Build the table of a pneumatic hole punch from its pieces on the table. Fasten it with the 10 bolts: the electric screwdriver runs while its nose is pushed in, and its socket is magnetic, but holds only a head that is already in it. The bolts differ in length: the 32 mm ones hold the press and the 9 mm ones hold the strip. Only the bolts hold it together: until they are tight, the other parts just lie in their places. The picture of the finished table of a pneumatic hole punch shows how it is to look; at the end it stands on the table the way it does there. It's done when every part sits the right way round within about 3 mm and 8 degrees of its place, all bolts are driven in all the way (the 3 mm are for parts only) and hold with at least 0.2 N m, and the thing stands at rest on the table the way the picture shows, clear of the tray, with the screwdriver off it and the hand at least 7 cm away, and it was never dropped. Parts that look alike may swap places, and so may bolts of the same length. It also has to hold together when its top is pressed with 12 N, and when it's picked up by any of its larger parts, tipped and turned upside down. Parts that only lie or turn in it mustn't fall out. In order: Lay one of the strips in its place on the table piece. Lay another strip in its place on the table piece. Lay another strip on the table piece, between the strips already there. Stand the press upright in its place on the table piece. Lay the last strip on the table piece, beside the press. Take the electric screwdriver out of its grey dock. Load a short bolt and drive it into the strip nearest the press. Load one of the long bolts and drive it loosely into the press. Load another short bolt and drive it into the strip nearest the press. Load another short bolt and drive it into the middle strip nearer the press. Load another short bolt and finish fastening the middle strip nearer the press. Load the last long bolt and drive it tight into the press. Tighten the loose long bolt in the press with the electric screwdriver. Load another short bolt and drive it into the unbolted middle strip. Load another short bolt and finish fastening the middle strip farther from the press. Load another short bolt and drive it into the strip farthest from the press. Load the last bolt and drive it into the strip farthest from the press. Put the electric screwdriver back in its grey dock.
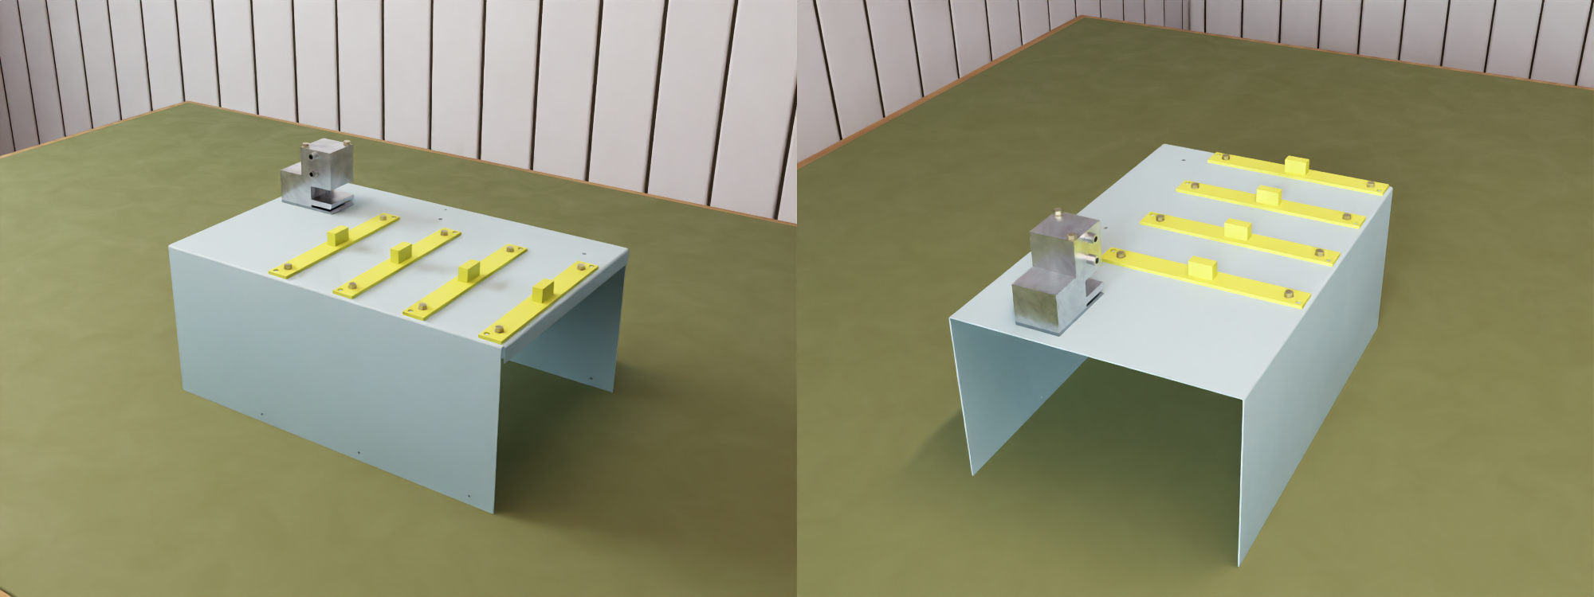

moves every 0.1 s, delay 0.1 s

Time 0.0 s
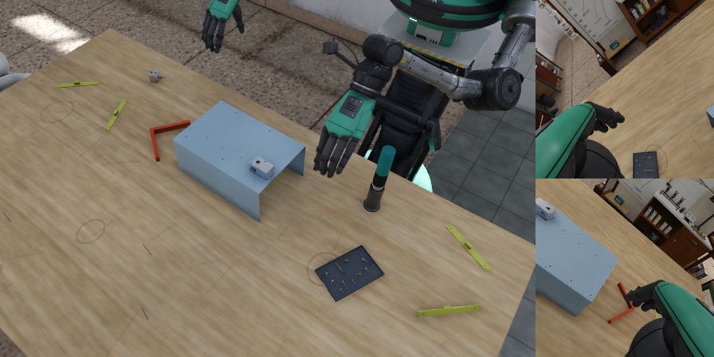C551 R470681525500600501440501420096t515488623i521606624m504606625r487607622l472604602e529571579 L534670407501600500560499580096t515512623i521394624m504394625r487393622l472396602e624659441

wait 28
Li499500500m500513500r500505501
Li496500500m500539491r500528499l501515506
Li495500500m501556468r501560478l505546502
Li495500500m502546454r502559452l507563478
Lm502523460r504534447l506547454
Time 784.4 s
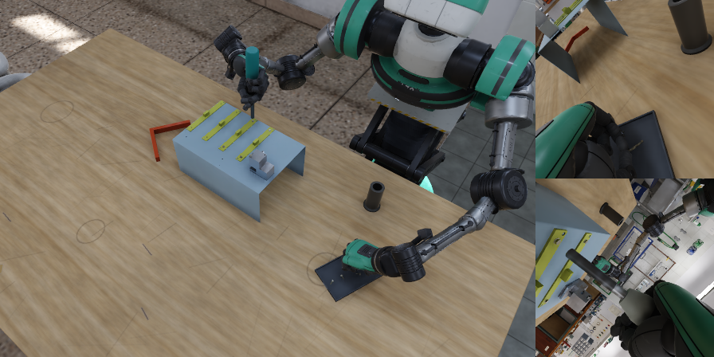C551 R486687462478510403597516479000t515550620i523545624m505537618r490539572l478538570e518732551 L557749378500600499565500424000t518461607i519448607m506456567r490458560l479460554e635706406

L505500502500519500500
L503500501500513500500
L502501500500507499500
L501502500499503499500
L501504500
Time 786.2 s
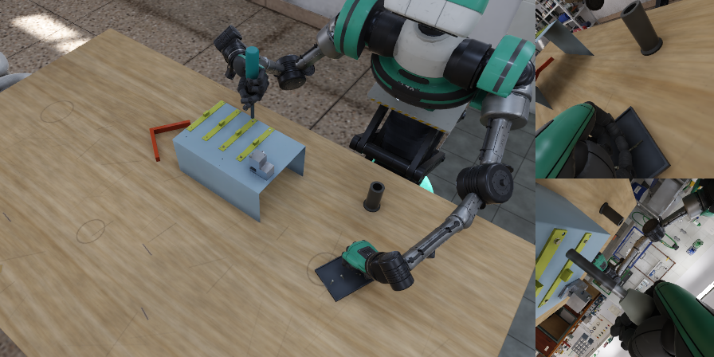C551 R486687462478510403597516479000t515551620i523545624m505537618r490539572l478538570e518732551 L559753378500600499539499408000t518461606i519448607m506456567r490458560l479460554e627702407

hold
L500499500
hold
hold
hold
hold
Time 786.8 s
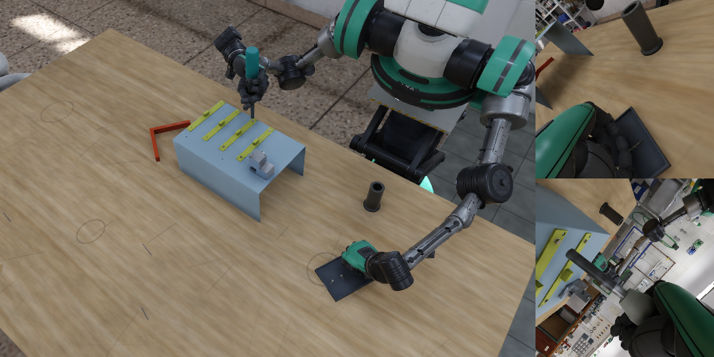C551 R486687462478510403597516479000t515551620i523545624m505537618r490539572l478538570e518732551 L559753378500600499539499408000t518461606i519448607m506456567r490458560l479460554e626702407

hold
Lt500499500i500501500
Lt500501500i500499500
hold
Lt500502500i500498500
Lt500505500i499493500m500500502r500500502l500500502
Lt500504500r500502503
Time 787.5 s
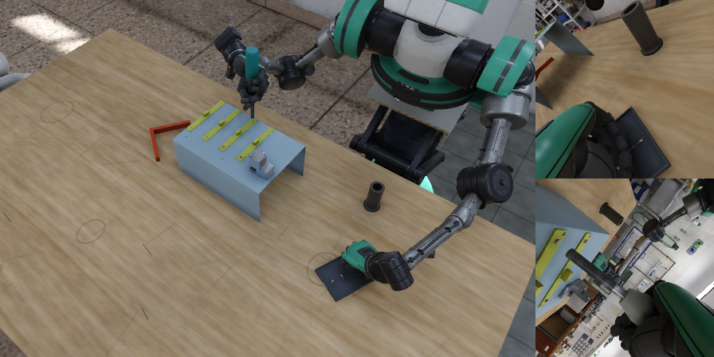C551 R486687462478510403597516479000t515551620i523545624m505537618r490539572l478538570e518732551 L559753378500600499539499408000t518462607i519447607m506456567r490458560l479460554e626702408

Lm500499503r500502503
Lm500500502r500501503l500500502
Lm500500502
Lm500500502r500500502
Lm500500502r500500502l500500502
Lm500500502
Lm500500502l500501502
hold
Lm500500502
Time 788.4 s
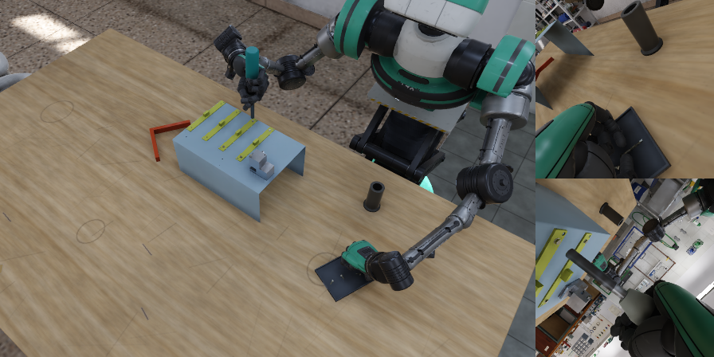C551 R486687462478510403597516479000t515551620i523545624m505537618r490539572l478538570e518732551 L559753378500600499539499408003t518466607i518440607m506456573r490460566l479461560e626702408

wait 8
L501498501
L501492500
L502484500500499499500
L501476500499494495500
L500474501498489490500
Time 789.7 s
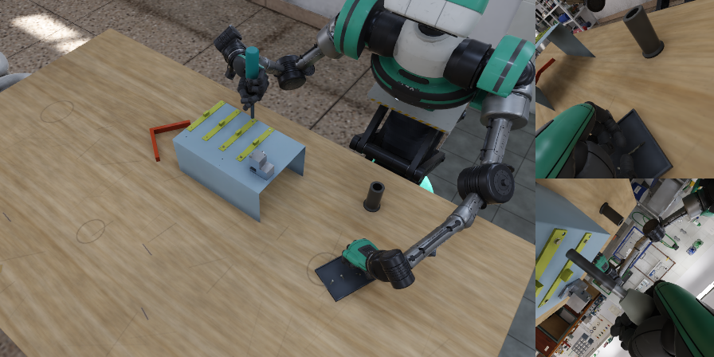C551 R486687462478510403597516479000t515551620i523545624m505537618r490539572l478538570e518732551 L559750378500600499540499408003t518466607i518440607m506456574r490460566l479461560e627702407

L499479502497486487500
L498487502496483486500
L498491502494480485500
L499493501494478484500
L499494501494479486500
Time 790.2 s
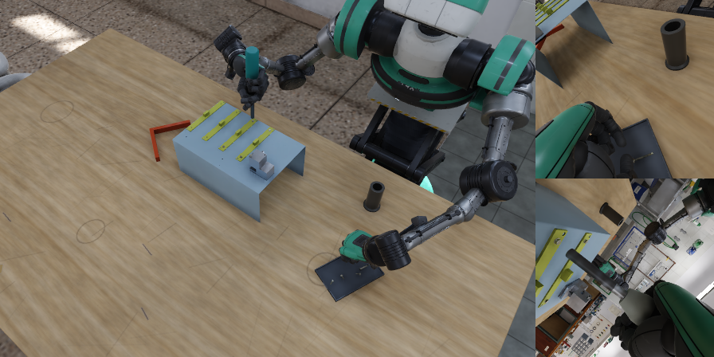C551 R486687462478510403597516479000t515551620i523545624m505537618r490539572l478538570e518732551 L559741379520598496558485420003t518466607i518440607m506456574r490460566l479461560e627698406

L499496500494480488500
L499497500493477489500
L499498500492474489500
L500498500491472489500
L501498499491472490500
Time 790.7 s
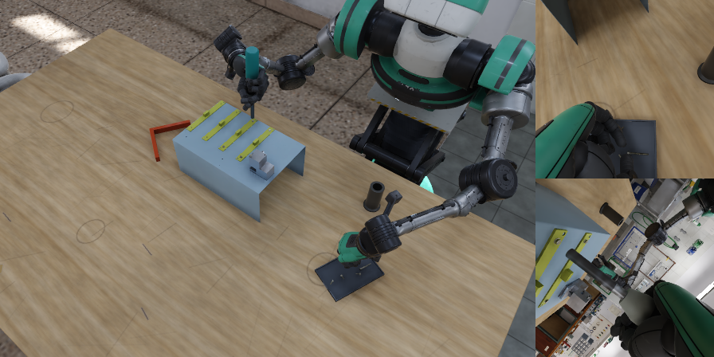C551 R486687462478510403597516479000t515551620i523545624m505537618r490539572l478538570e518732551 L559738380546589499579458456003t518466607i518440607m506456574r490460566l479461560e626697406

L501498499491474492500e506498497
L501499500491476494500
L501499500491477495500
L501498500491475496500
L502498500490472497500
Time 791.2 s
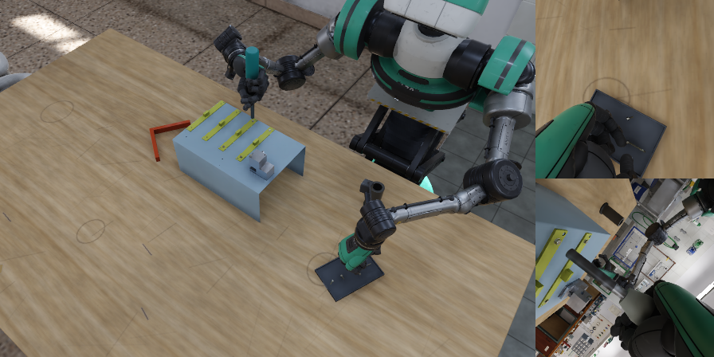C551 R486688462478510403597516479000t515551620i523545624m505537618r490539572l478538570e517732551 L560737380556583508583444498003t518466607i518440607m506456574r490460566l479461560e628697405

L502498500489470498500
L503498499489470499500
L503498499489470501500
L502498500490473502500
L502498501491476503500
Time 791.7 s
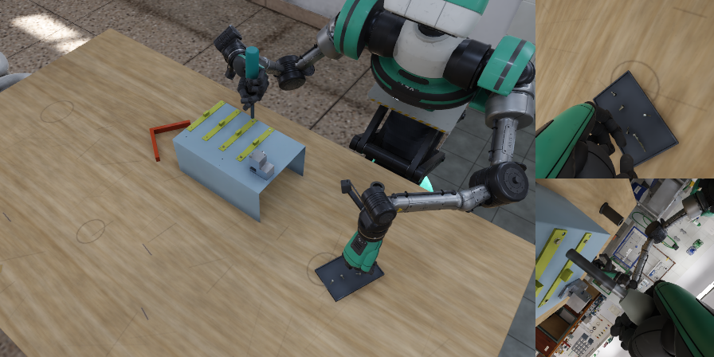C551 R486687462478510403597516479000t515551620i523545624m505537618r490539572l478538570e517732551 L560737380550584521566447553003t518466607i518440607m506456574r490460566l479461560e632699404

L503498501491477503500e509502499
L504498500490476504500
L504499500489474505500
L504500501488472507500
L504500501488472508500
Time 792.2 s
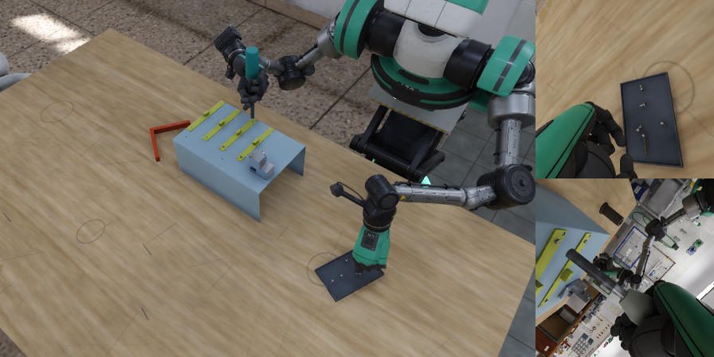C551 R486687462478510403597516479000t515551620i523545624m505537618r490539572l478538570e518732551 L560737380533591525538463585003t518466607i518440607m506456574r490460566l479461560e637701404

L504500501488474509500
L504501502490477509500
L504501502491480509500
L504502502490479511500
L504505503489477513500e509511505
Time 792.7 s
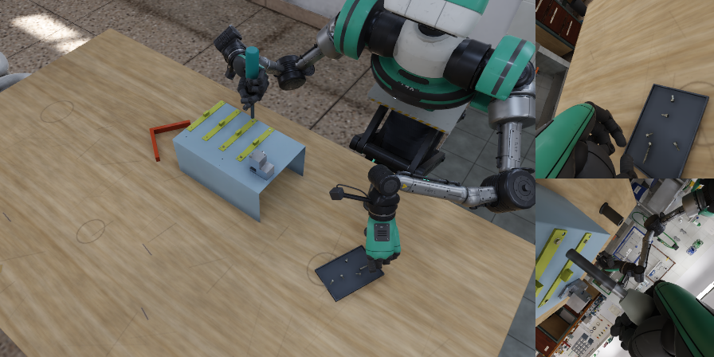C551 R486687462478510403597516479000t515551620i523545624m505537618r490539572l478538570e518732551 L561737379508598515501485599003t518466607i518440607m506456574r490460566l479461560e642706405

Ri490476485 L504507504489476514500
L503508504489478513500
L502508502492483510500
Ri490474484 L501506501495489507500
L501502500497495504500
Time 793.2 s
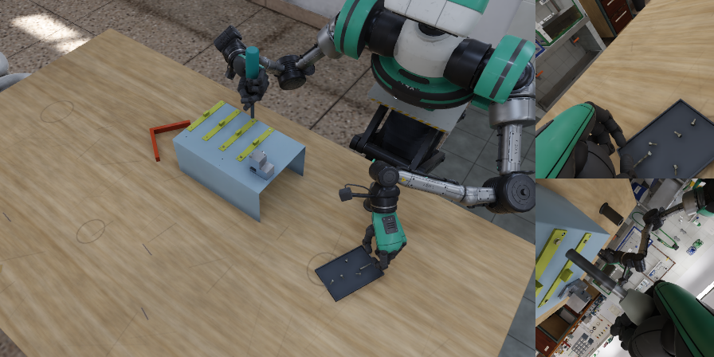C551 R486687462478510403597516479000t516551620i524546624m505537618r490539572l478538570e518732551 L562741380483598495465499594003t518466607i518440607m506456574r490460566l479461560e645713408

hold
hold
hold
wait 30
L500500500500499500500
L498504500500497500500
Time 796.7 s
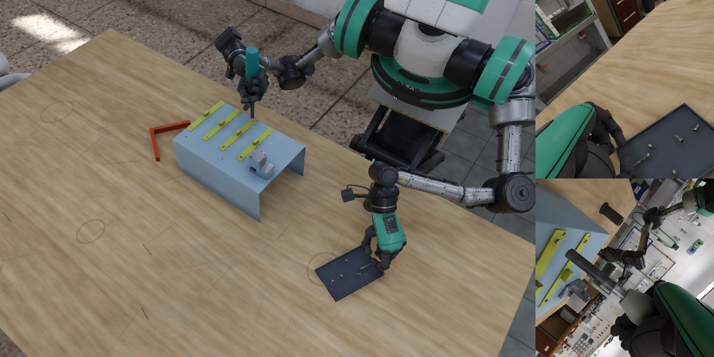C551 R486687462478510403597516479000t515550620i523546624m505537618r490539572l478538570e518732551 L562741379480598492461500592003t518466607i518440607m506456574r490460566l479461560e646714409

L496509499500495500500
L493515498500492500500
L491520497500490500500
L493519498500492500500
L497515499500496500500e494502502
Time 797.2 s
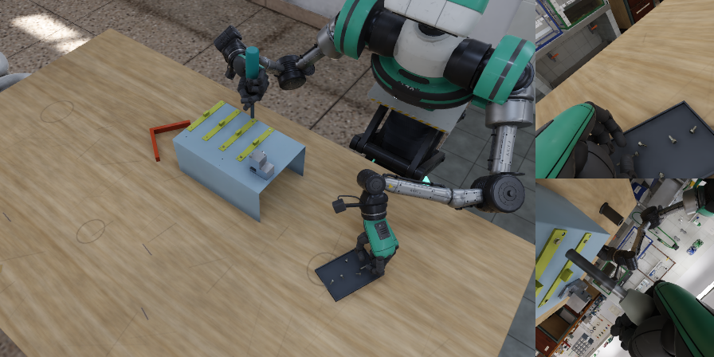C551 R486687462478510403597516479000t515550620i523546624m505537618r490539572l478538570e518732551 L558748378482598490450499587003t518466607i518440607m506456574r490460566l479461560e640716411

L500508499
hold
L500500500
hold
hold
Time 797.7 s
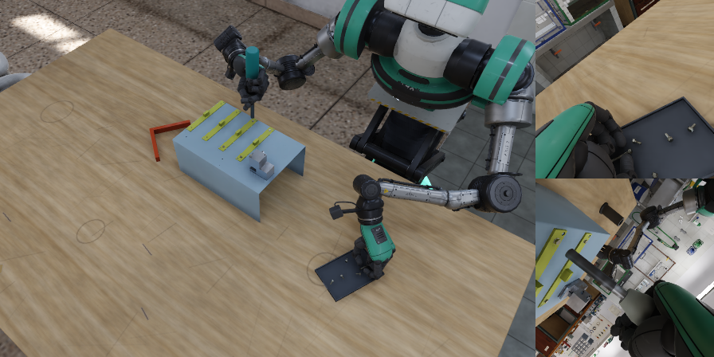C551 R486687462478510403597516479000t515550620i523546624m505537618r490539572l478538570e518732551 L558752378482598490448499586003t518466607i518440607m506456574r490460566l479461560e639717411

hold
L501500501
L501502501
L501503500
L501503500
L501503500
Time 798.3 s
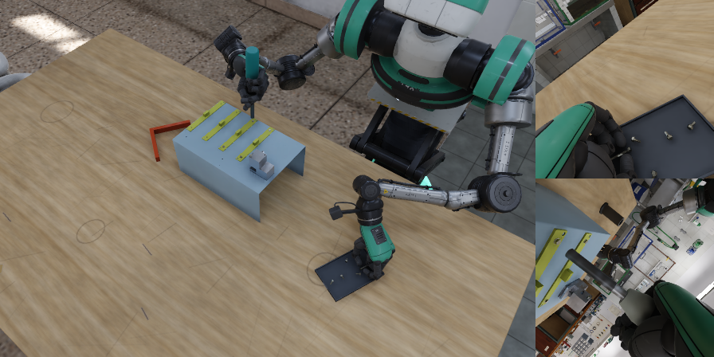C551 R486687462478510403597516479000t515551620i523546624m505537618r490539572l478538570e518732551 L558752378482598490448499586003t518466607i518440607m506456574r490460566l479461560e639717412

L500503500
L500499500t499500500
hold
hold
hold
